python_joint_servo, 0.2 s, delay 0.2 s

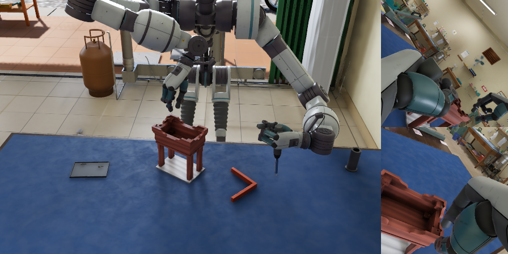R joints 142 30 -116 140 71 -102 146, 518 -101 1007, 5 -7 -100, 76 -64 8, 8, tips 21 38 153, 23 78 155, 8 54 93. L joints 42 42 -10 94 135 -73 7, 619 224 986, -51 -86 4, -86 51 -7, 0, tips 46 -80 126, 30 -52 80, 8 -50 80. Torso joints 436. Base. Camera 1868 71 1803, -83 -7 -55, -8 100 0
right.servo_j([2.471, 0.532, -2.027, 2.450, 1.246, -1.780, 2.557])
right.gripper.move(0.008)
right.move_thumb(0.021, 0.038, 0.153)
right.move_index(0.023, 0.078, 0.155)
right.move_middle(0.008, 0.054, 0.093)
left.servo_j([0.727, 0.726, -0.171, 1.634, 2.360, -1.273, 0.130])
left.gripper.move(0.000)
left.move_thumb(0.046, -0.080, 0.126)
left.move_index(0.030, -0.052, 0.080)
left.move_middle(0.008, -0.050, 0.080)
torso.move(0.436)
base.move(0.000, 0.000, 0.000)

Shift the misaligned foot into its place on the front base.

right.move_index(0.024, 0.079, 0.155)
left.servo_j([0.728, 0.729, -0.172, 1.637, 2.355, -1.272, 0.130])
left.move_thumb(0.046, -0.081, 0.125)
left.move_index(0.029, -0.052, 0.080)
left.move_middle(0.009, -0.051, 0.080)
